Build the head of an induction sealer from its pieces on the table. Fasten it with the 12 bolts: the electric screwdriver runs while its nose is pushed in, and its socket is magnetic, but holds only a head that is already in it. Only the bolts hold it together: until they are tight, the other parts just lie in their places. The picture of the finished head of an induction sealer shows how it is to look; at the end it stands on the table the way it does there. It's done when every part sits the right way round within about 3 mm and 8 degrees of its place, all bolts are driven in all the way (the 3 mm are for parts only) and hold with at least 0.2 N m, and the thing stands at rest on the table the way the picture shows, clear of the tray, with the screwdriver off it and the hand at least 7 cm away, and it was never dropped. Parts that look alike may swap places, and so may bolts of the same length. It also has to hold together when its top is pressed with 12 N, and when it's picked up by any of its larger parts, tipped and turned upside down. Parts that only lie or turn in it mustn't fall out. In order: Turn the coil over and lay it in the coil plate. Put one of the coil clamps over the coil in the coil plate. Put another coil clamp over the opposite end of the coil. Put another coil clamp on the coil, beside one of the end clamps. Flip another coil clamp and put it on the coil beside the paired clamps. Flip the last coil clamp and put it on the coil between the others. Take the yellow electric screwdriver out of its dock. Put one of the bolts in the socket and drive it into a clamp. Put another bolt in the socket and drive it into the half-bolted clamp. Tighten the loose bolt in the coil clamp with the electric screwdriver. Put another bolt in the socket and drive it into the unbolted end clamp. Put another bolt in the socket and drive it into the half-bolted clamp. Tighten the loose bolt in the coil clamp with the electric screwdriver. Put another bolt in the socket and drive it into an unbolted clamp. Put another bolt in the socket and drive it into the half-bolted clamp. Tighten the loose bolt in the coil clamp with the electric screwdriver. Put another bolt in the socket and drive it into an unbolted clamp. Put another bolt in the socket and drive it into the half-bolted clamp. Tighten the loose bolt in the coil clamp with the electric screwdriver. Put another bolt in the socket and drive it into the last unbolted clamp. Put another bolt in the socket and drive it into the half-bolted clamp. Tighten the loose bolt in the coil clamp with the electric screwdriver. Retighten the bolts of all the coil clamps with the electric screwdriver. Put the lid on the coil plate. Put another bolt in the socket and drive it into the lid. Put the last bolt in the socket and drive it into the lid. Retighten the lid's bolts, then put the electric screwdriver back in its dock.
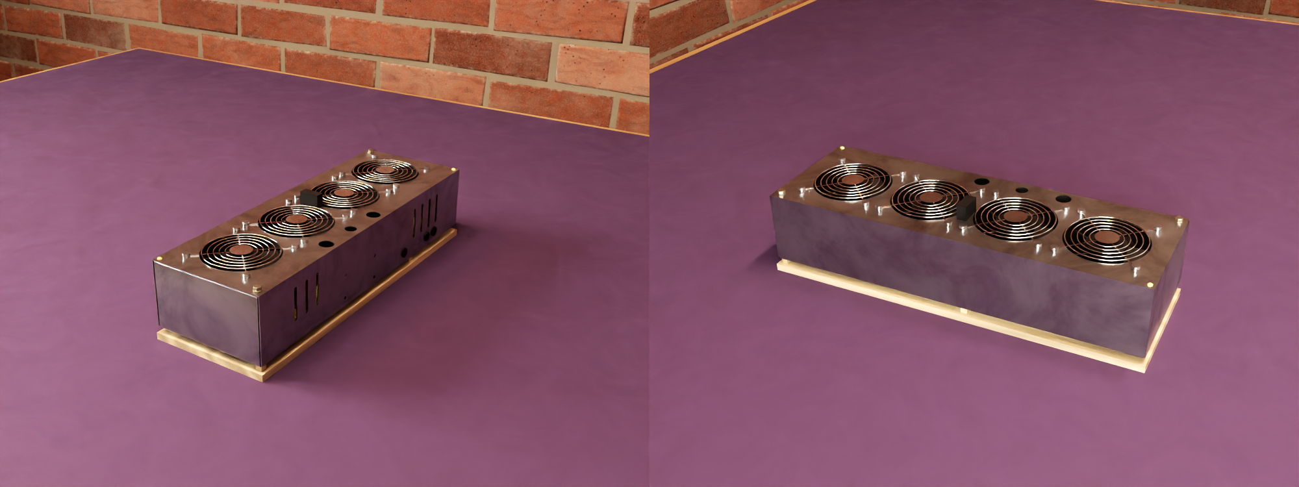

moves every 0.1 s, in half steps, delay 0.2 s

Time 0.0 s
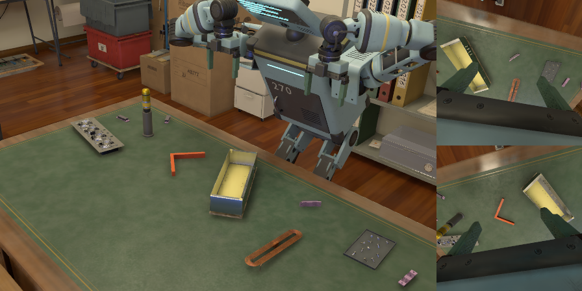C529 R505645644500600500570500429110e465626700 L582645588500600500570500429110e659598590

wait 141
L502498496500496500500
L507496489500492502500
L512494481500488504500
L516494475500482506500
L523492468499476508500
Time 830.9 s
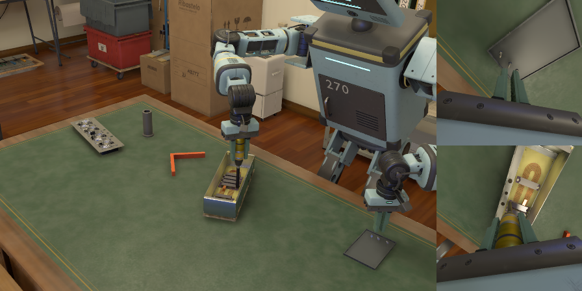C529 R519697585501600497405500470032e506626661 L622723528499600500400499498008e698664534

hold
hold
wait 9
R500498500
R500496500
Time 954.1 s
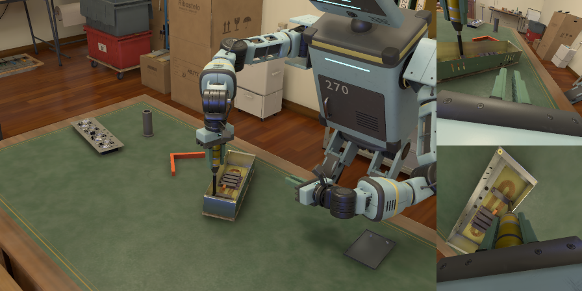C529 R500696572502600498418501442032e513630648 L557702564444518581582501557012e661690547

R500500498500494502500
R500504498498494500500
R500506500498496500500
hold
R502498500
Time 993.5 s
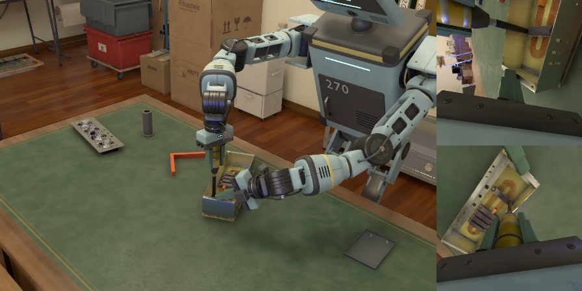C529 R500697572502600498422500437032e513630648 L502711551421550536545587479000e616673559

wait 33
L500506498
L502508500
R500492500
hold
R500490500
hold
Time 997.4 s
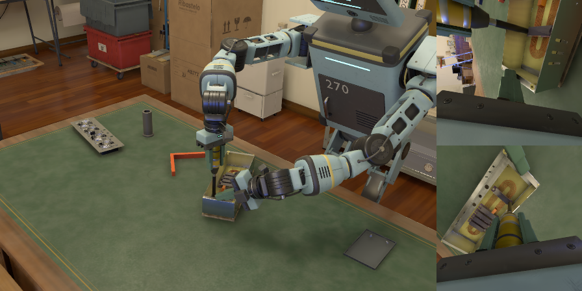C529 R500697572502600498422500437032e513630648 L502711551421550536545587479000e616673559

hold
hold
hold
hold
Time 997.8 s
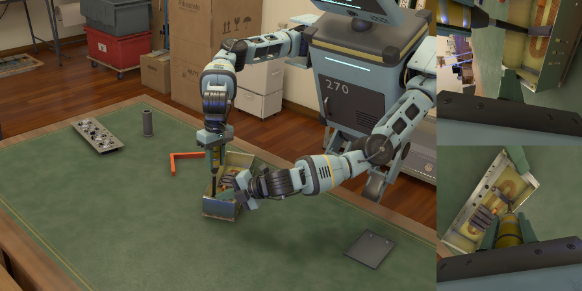C529 R500697572502600498422500437032e513630648 L502711551421549536545587479000e616673559

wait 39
L500510500
L500512500
L500514500
L502516500
L502518500
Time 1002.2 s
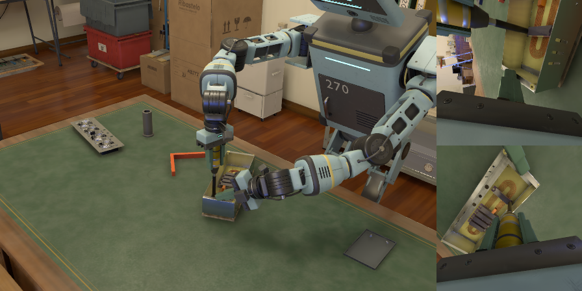C529 R500697572502600498422500437032e513630648 L501712551421549537544587479000e616673560

R500490498
R498488498 L502520500
R498488500
hold
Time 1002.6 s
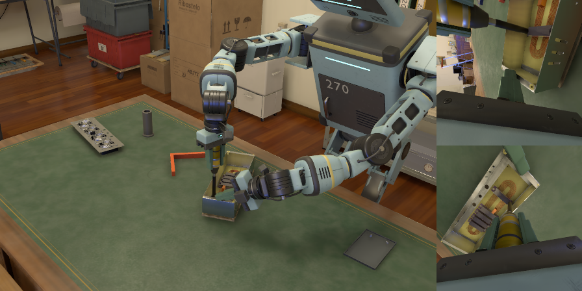C529 R500697572502600498422500437032e513630648 L502712551421549537544587479000e616673560

hold
hold
hold
hold
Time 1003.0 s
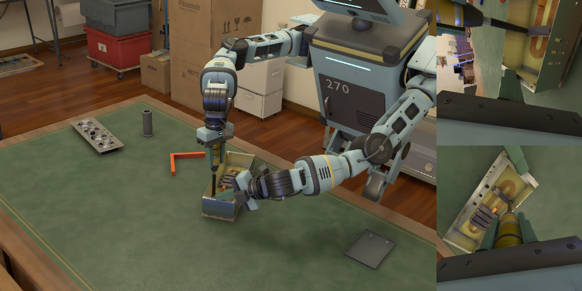C529 R500695572501600498422500437032e513629648 L502712551421548537544587479000e616673560

hold
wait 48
R500498498
R500486498
R504476498
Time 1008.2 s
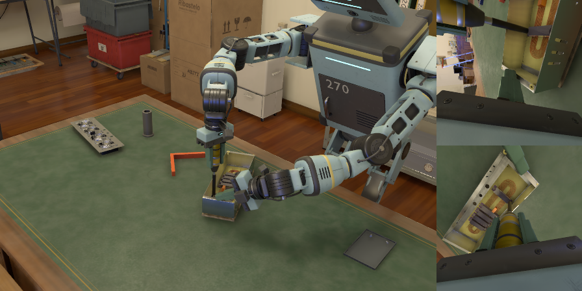C529 R500695573501600498422500437032e513629648 L501712551421549536544587479000e616673560

R527480494
R555492488
R570498483
R566504483
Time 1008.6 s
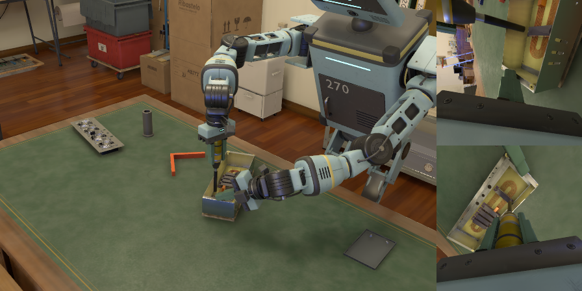C529 R504692572501600498422500437032e513627648 L501712551421549536544587479000e616673560

R539512489
R512518495
R498520498
R498518498
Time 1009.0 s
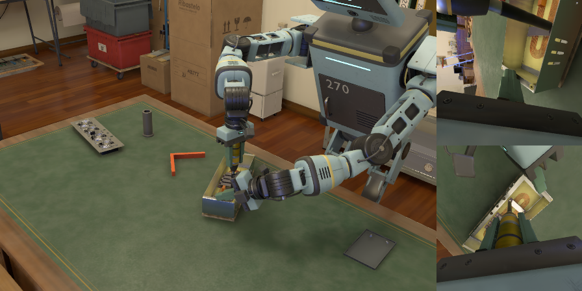C529 R515693569501600498423499437032e515627646 L501712551420548536544587479000e616673560

R498514498
R496510498
R496504500
R496504502
